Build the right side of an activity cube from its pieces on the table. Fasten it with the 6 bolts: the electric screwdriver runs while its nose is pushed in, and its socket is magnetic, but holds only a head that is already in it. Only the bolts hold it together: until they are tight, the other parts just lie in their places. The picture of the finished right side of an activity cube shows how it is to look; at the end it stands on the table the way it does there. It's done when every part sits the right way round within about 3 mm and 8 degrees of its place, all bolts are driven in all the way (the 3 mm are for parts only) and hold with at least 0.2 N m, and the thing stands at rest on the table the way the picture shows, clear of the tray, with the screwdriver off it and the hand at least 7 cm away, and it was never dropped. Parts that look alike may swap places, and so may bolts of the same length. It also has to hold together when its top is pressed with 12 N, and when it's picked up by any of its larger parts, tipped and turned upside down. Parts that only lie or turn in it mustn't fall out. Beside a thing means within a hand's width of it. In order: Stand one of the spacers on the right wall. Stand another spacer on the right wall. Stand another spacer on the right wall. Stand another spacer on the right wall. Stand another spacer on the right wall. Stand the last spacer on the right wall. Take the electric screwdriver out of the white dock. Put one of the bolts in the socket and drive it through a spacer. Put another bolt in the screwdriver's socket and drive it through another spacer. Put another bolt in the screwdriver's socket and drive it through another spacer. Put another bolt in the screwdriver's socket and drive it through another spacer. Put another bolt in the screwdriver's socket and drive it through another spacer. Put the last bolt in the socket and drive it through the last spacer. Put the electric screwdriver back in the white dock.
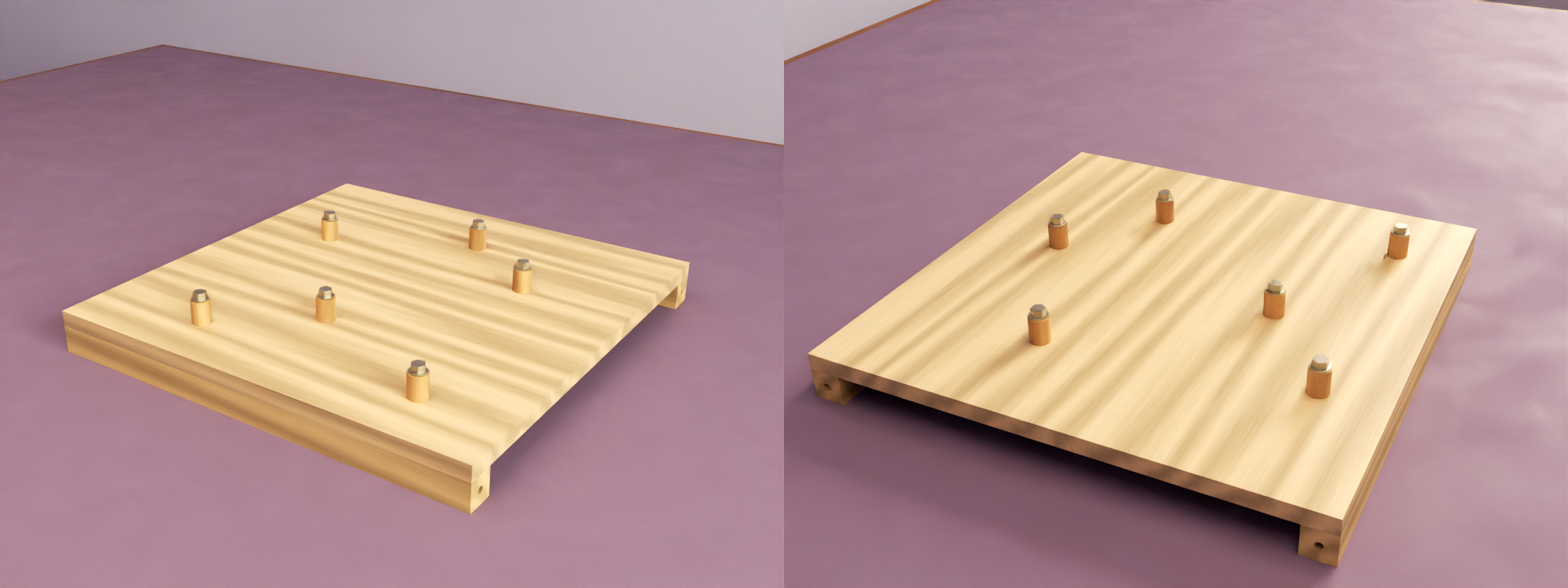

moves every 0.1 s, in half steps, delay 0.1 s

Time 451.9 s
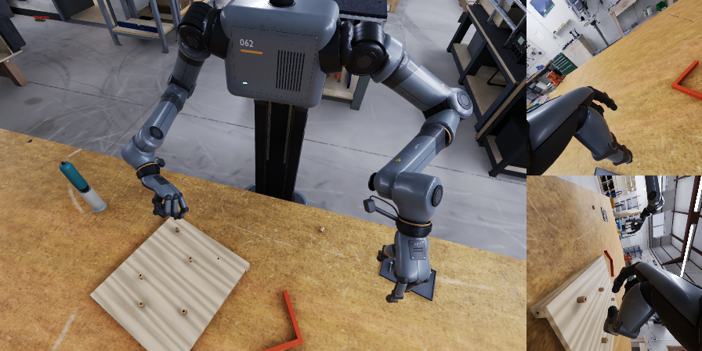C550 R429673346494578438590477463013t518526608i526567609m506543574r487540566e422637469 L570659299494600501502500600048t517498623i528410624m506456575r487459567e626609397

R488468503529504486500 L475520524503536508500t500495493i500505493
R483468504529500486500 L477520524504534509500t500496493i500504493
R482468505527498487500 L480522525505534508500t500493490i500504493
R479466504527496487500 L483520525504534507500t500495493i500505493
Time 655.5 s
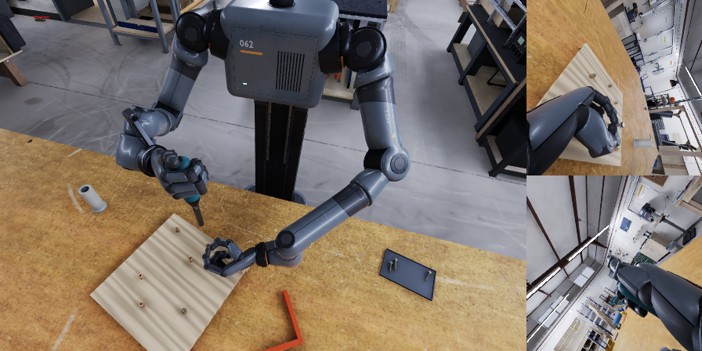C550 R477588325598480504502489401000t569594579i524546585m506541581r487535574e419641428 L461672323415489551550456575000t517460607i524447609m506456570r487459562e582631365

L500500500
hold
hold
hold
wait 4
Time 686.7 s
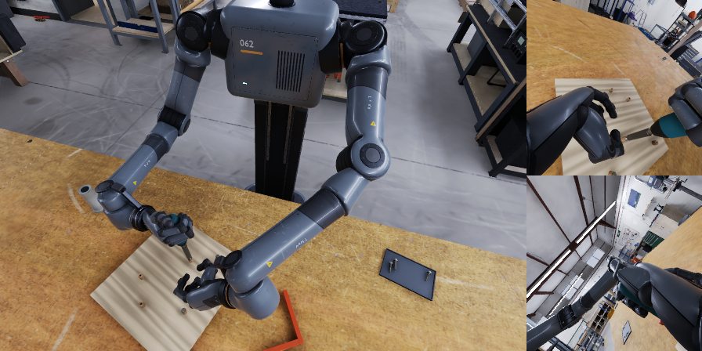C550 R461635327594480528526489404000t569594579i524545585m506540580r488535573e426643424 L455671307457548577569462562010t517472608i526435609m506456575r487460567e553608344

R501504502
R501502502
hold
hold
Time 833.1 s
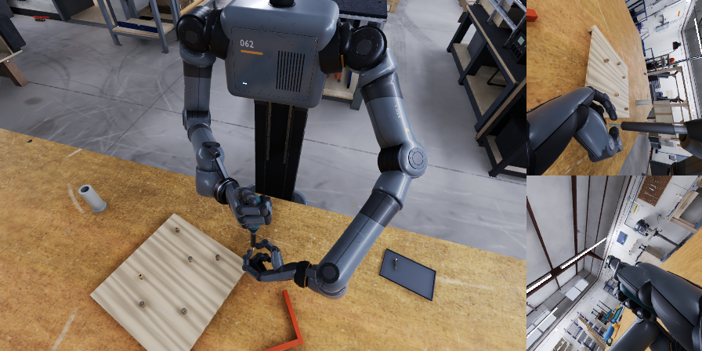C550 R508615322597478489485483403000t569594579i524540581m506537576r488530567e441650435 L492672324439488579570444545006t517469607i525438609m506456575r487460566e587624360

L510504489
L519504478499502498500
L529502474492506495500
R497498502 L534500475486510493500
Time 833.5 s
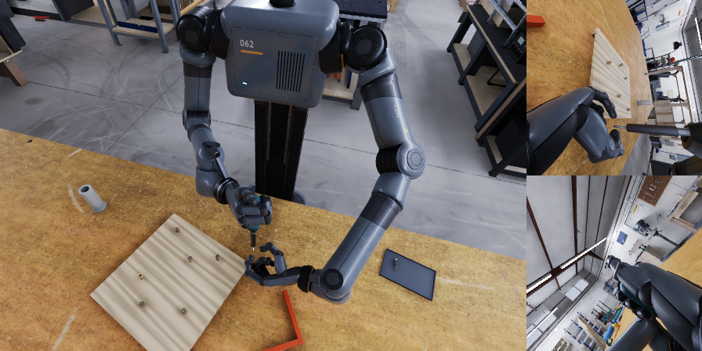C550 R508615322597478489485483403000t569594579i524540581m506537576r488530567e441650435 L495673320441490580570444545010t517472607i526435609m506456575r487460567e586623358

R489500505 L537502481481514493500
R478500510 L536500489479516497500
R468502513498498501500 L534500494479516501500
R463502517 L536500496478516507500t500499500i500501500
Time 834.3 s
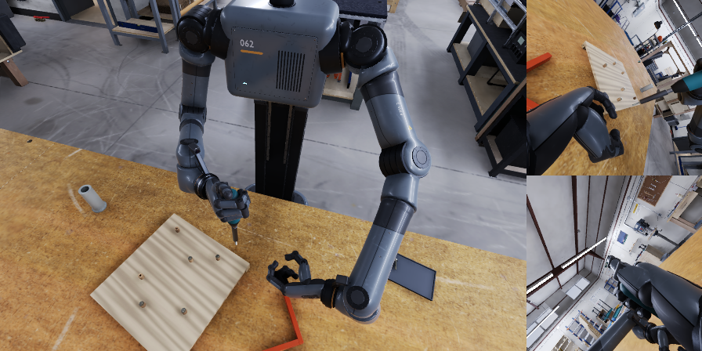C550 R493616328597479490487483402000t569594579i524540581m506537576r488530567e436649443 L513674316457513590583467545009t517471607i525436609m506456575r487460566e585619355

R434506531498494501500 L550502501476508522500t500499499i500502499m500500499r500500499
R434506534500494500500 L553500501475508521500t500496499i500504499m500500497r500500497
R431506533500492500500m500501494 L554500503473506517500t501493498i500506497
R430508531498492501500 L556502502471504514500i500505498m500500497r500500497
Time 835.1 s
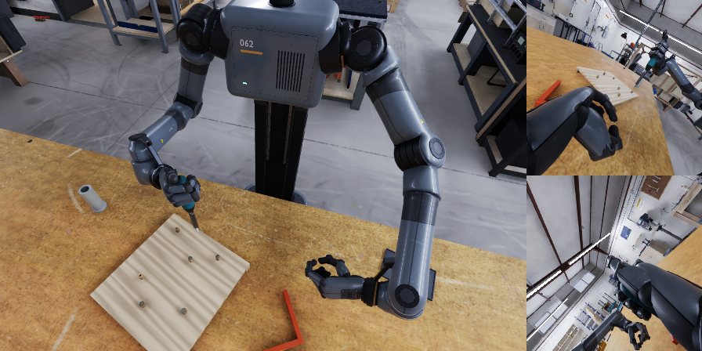C550 R463621342598478500497483402000t569594579i524540581m506537576r488530567e430646454 L537676316459544580590502545003t518468607i525440609m506456574r487460566e600617363

R444510524498488501500 L560502501466502488500
R449510521498488501500 L560502501467502486500
R454512518500490500500 L558502505469502485500i500501500
R459514517500492500500 L557502506467502483500t500499500
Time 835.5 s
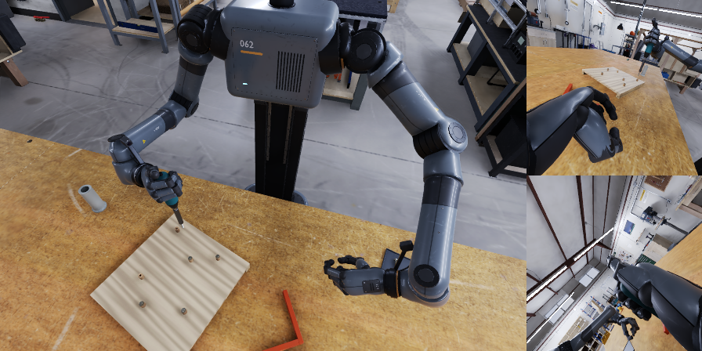C550 R452623347597478508504483402000t569594579i524540581m506537576r488530567e427645453 L551678316466566567590504542004t517468608i525439609m506456575r487460567e612611369

R468514516498492501500 L555502505467504483500
R477514512499492503500 L553502504469504482500t500499500
R485512507501492502500 L550504503473504484500
R493508504 L548508505476506485500
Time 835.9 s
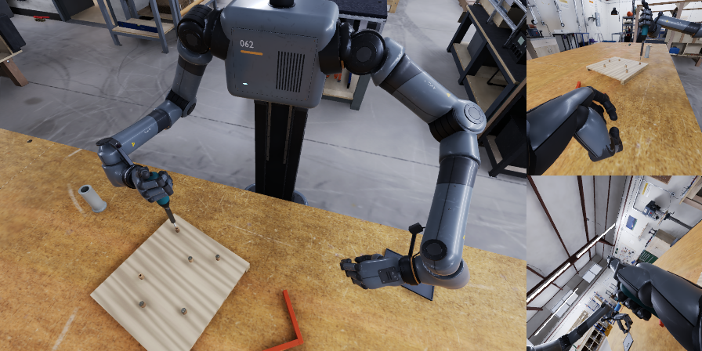C550 R446626350597478513509483402000t569594579i524540581m506537576r488530567e425644452 L563679317478584550592501539003t517468608i525440609m506456575r487460567e621604376

R498504501498498501500 L545508504480506487500e522466519
L543506503481506489500i500501500
L539506501481506489500t500497499i500503499m500500499r500500499
L533506503483504489500t500499500i500501500m500499500r500499500
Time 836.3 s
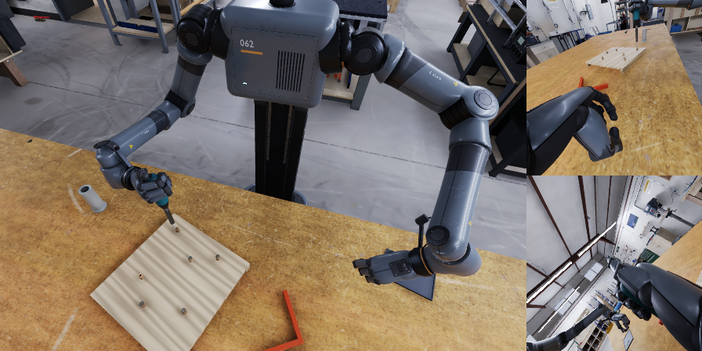C550 R446627350596478514510482402000t569594579i524540581m506537576r488530567e425644451 L572681317488592537594498535002t517467607i525441609m506456575r487460567e625597380

L517502501490502495500m500500501r500500501
L506500501m500500501r500500501
Li500499500
hold
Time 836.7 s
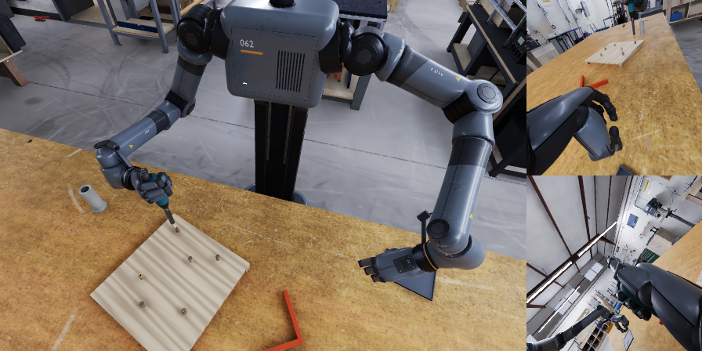C550 R446627350596478514510482402000t569594579i524540581m506537576r488530567e425644451 L575682317490594533594498534001t517466608i525441609m506456575r487460567e626596382

hold
R501498502
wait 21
R501500502
R504502502
R505504504
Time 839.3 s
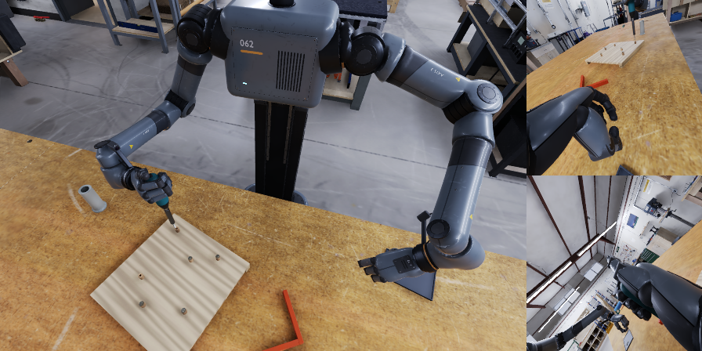C550 R446627350596478514510482402000t569594579i524540581m506537576r488530567e425644452 L575682317490594533594498534002t517466608i525440609m506456575r487460567e626596382

R504506502
R503506501
hold
R503502501
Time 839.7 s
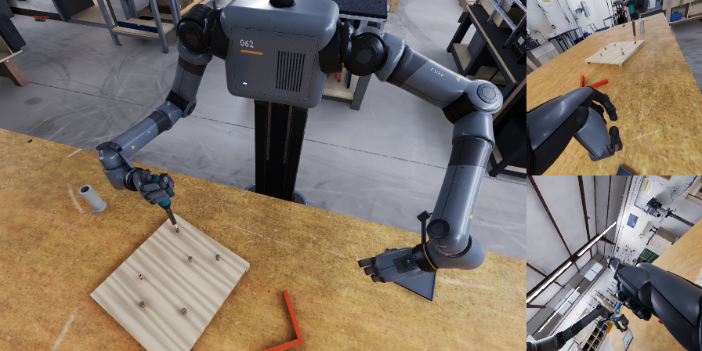C550 R447629351596478514510482402000t569594579i524540581m506537576r488530567e426644452 L575682317490594533594498534002t517466608i525440609m506456575r487460567e626596382

hold
hold
hold
hold
hold
hold
R500498500
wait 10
R498502501
R497506502
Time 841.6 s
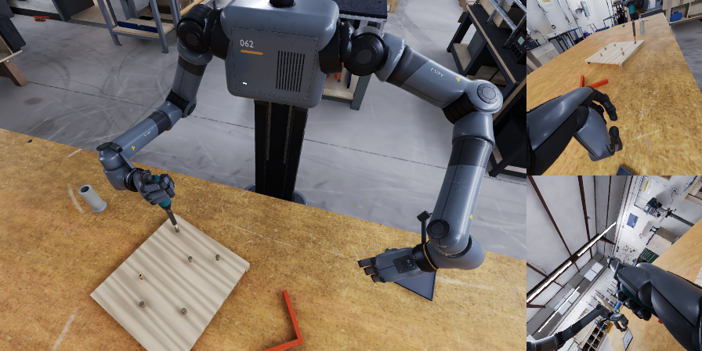C550 R447629351596478514510482402000t569594579i524540581m506537576r488530567e426644452 L575682317490594533594498534002t517466608i525440609m506456575r487460567e626596382

R497506502
R499504503
R501504502
R502506499
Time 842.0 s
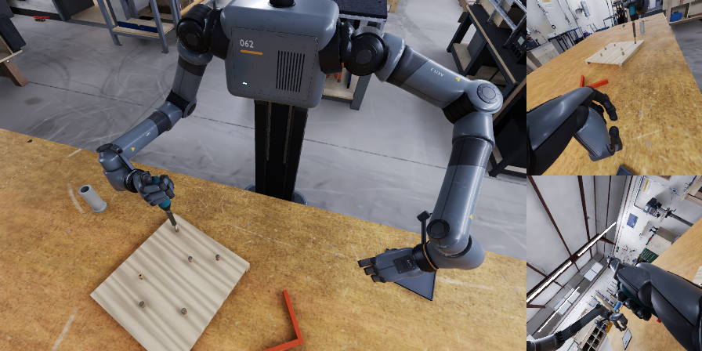C550 R447631351596478514510482402000t569594579i524540581m506537576r488530567e426644452 L575682317490594533594498534002t517466608i525440609m506456575r487460567e626596382

R502506499
R502506499
R503508501
R503508501m500501494
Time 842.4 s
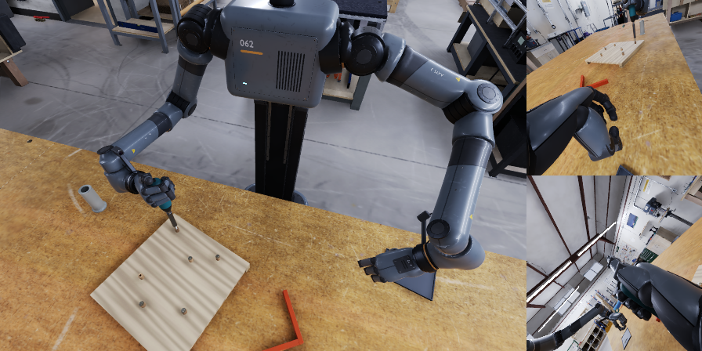C550 R447632351596478514510482402000t569594579i524540581m506537576r488530567e426645451 L575682317490594533594498534002t517466608i525440609m506456575r487460567e626596382

R502506499
R502506499
R501506502
R499506503
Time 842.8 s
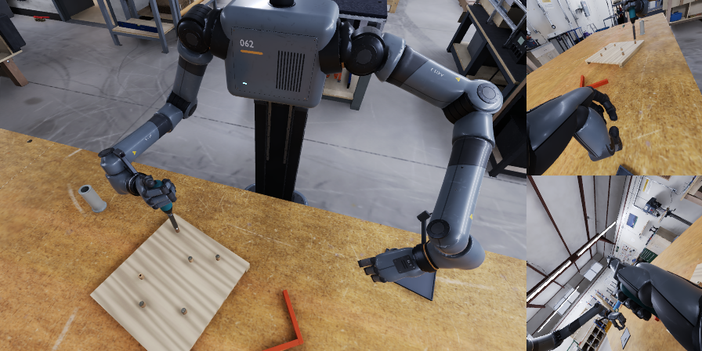C550 R447634350596478514510482402000t569594579i524540581m506536576r488530567e427645451 L575682317490594533594498534002t517466608i525440609m506456575r487460567e626596382

R499506503
hold
R500498500
hold
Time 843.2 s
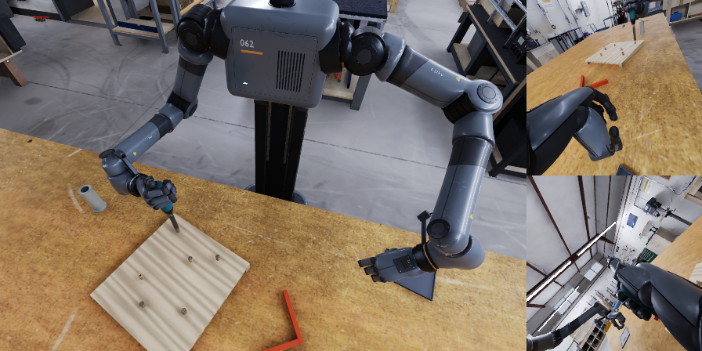C550 R447635351597478514510482402000t569594579i524540581m506537576r488530567e427645451 L575682317490594533594498534002t517466608i525440609m506456575r487460567e626596382

hold
hold
hold
hold
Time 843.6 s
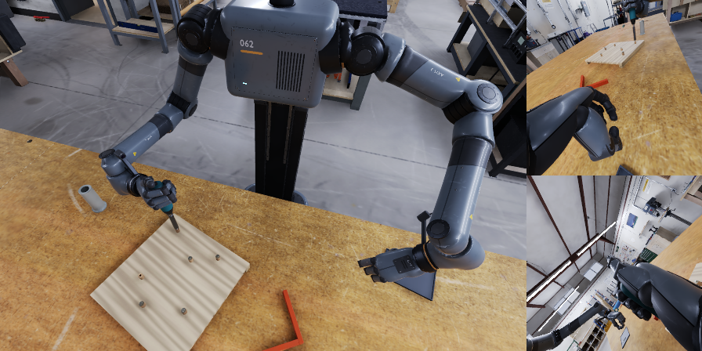C550 R447635351596478514510482402000t569594579i524540581m506536576r488530567e427645451 L575682317490594533594498534002t517466608i525440609m506456575r487460567e626596382

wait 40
R500500500
R500504500
R500508500
R500510500
hold
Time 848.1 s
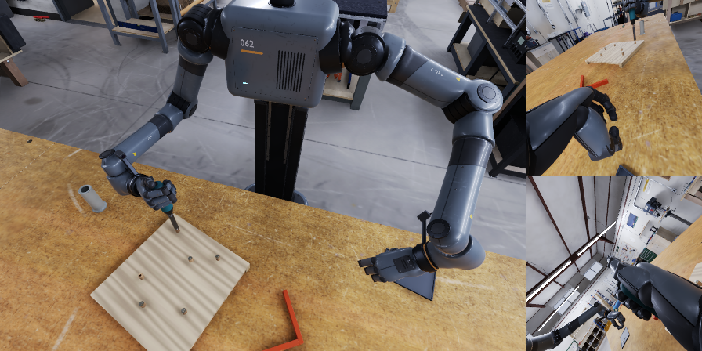C550 R447635351597478514510482402000t569594579i524540581m506537576r488530567e427645451 L575682317490594533594498534002t517466608i525440609m506456575r487460567e626596382

R497506499
hold
R497506499
R499508498
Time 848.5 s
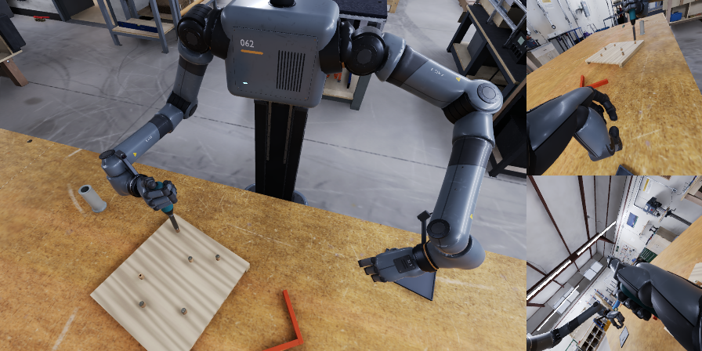C550 R447636351597479514511482402000t569594579i524540581m506537576r488530567e427645451 L575682317490594533594498535002t517466608i525440609m506456575r487460567e626596382

R500508500
hold
hold
R497506502
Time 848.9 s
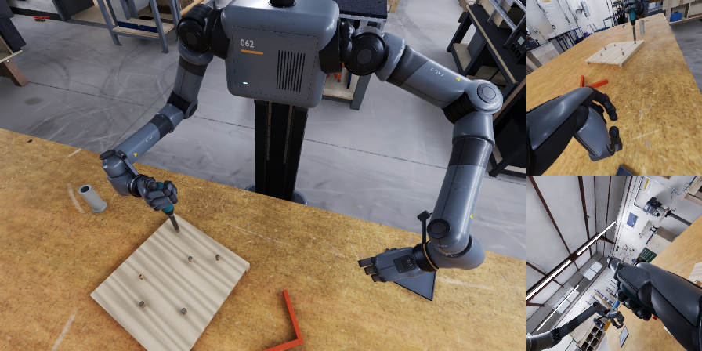C550 R447636351597479514511482402000t569594579i524540581m506537576r488530567e427645451 L575682317490594533594498534002t517466608i525440609m506456575r487460567e626596382

R496506500
R497506499
Rr500502494
hold
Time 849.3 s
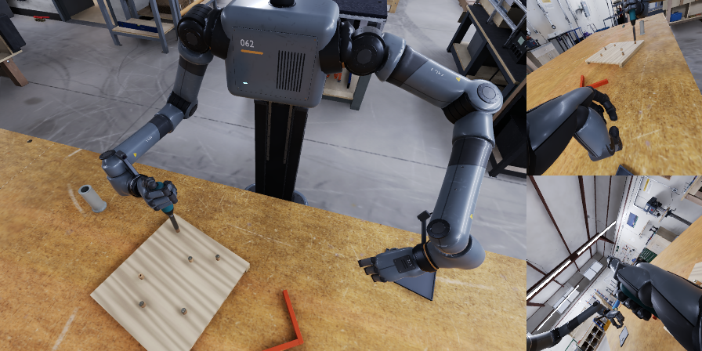C550 R447636351597479514511482402000t569594579i524540581m506537576r488530567e427645451 L575682317490594533594498534002t517466608i525440609m506456575r487460567e626596382

hold
hold
R497506499e530512490
L510500501
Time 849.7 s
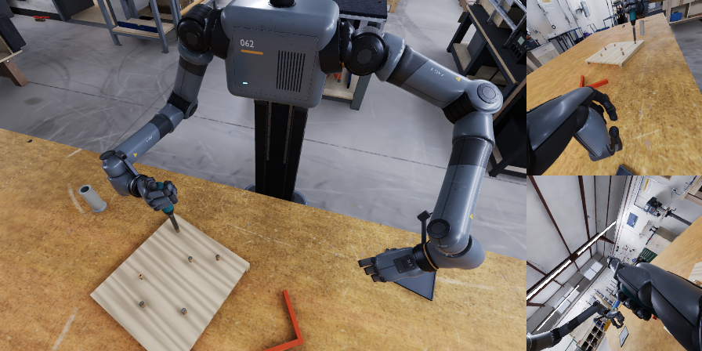C550 R447636351597479515511482402000t569594579i524540581m506537576r488530567e429646450 L575682317490594533594498534002t517466608i525440609m506456575r487460567e626596382

R499506498 L533502503
R499508498 L557506504494502499500
L578510502488508496500
L585514502481514496500
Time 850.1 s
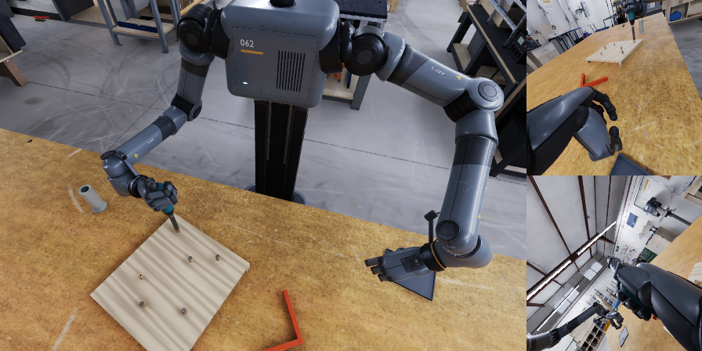C550 R447637351597479514511482402000t569594579i524540581m506537576r488529567e431646449 L584683317491595530594498533002t517466608i525440609m506456575r487460567e628594384

L576518503473516496500
R497508499 L563522505471516495500
L548526505472516497500
L534528504477514498500
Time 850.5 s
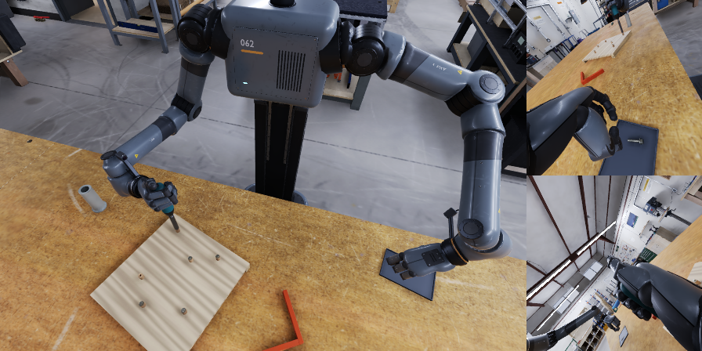C550 R447637351597479514511482402000t569594579i524540581m506537576r488529567e430646449 L600687317497599512597501522002t517466608i525440609m506456575r487460567e630594390

R499508498 L521530503484510498500e500508507
L508522502492506498500
L500510500
hold
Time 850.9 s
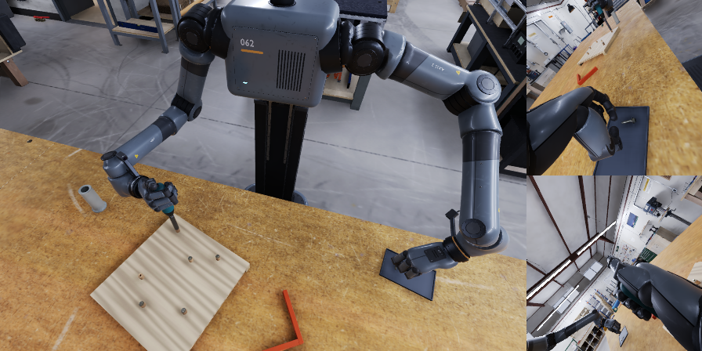C550 R447637351597479514511482402000t569594579i524540581m506536576r488529567e431646449 L604692318498600501599502515002t517466608i525440609m506456575r487460567e630595391

R497508499
Rm500501494r500503494
hold
hold
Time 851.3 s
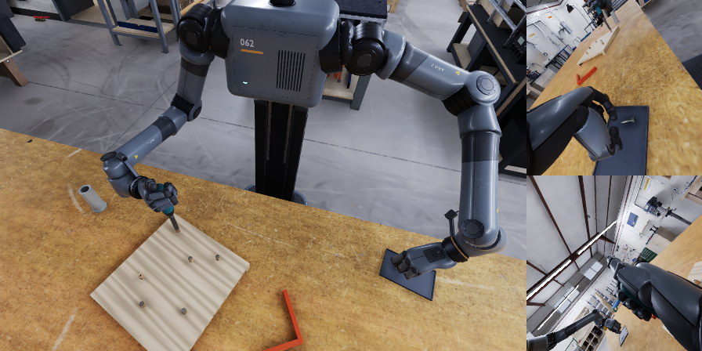C550 R447638351597479515511482402000t569594579i524540580m506536575r488529566e430646449 L604693318498600502599502516002t517466608i525440609m506456575r487460567e630595391

R497502499
R496494500
R498488501
R500484500 L500500500
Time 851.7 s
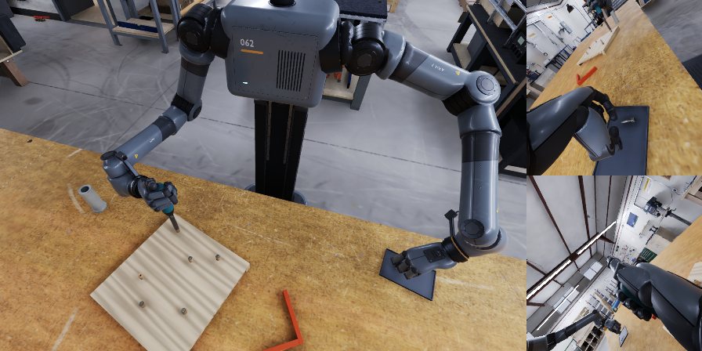C550 R447637351597479514511482402000t569594579i524540580m506536575r488529566e431646450 L604693318498600502599502516002t517466608i525440609m506456575r487460567e630595391

R498476501
R499474503
R499476503
R498478501
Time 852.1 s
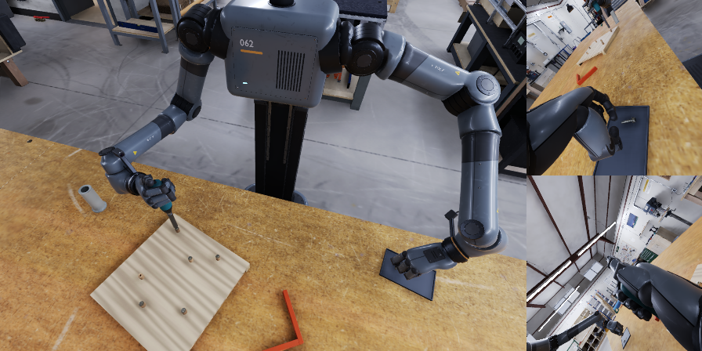C550 R447632351596478514510482402000t569594579i524540580m506536575r488529566e430646450 L604692318498600502599502516002t517466608i525440609m506456575r487460567e630595391

hold
R500494500
hold
hold
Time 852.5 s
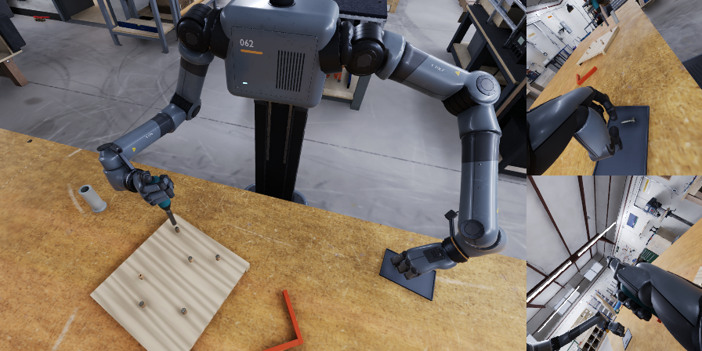C550 R447630351596478514510482402000t569594579i524540580m506536575r488529566e430646450 L604693318498600502599502516002t517466608i525440609m506456575r487460567e630595391

hold
hold
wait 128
L494504506
L488510515
